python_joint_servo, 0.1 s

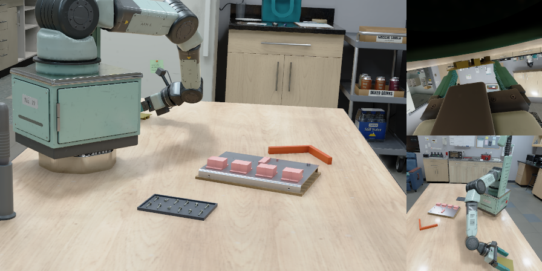R joints -92 89 29 61 37 61 46, -347 435 29, -82 -40 -42, 44 -90 0, 86. Camera 1439 -890 502, -71 66 -24, 67 74 4
arm.servo_j([-1.605, 1.559, 0.504, 1.062, 0.646, 1.070, 0.795])
arm.gripper.move(0.086)

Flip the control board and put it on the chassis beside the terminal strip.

arm.servo_j([-1.607, 1.576, 0.503, 1.047, 0.646, 1.068, 0.792])
